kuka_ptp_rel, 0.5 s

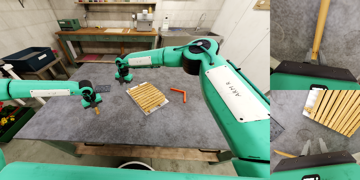R joints 106 -4 -117 67 -61 72 80, 629 109 141, -4 2 -100, -32 -95 -1, 30. L joints 103 58 -122 119 -95 69 95, 489 297 52, 0 0 -100, 59 -81 0, 21. Torso joints 560. Base. Camera 137 7 595, 72 4 -69, 5 -100 0

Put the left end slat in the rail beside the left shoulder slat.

R: PTP_REL {A1 8.11, A2 14.21, A3 2.03, A4 22.21, A5 -2.68, A6 -0.45, A7 -7.01}
L: PTP_REL {A1 -2.04, A2 -13.78, A3 4.57, A4 -12.99, A5 6.33, A6 1.51, A7 -25.78}
L: GRIP(0.5)
SET_torso({t1 5.3})
